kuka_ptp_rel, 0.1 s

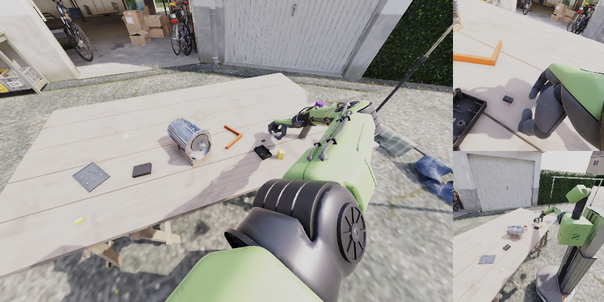R joints -47 84 49 46 111, 312 -668 30, 14 33 -93, 95 -30 3, 11, tips 17 29 106, 18 65 108, 7 44 74, -10 40 66. Torso joints 621. Base. Head -48 50. Camera 102 -58 612, 43 -48 -77, -74 -67 0

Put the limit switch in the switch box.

PTP_REL {A1 -0.03, A2 0.40, A3 1.33, A4 -0.89, A5 0.33}
GRIP(10.4)
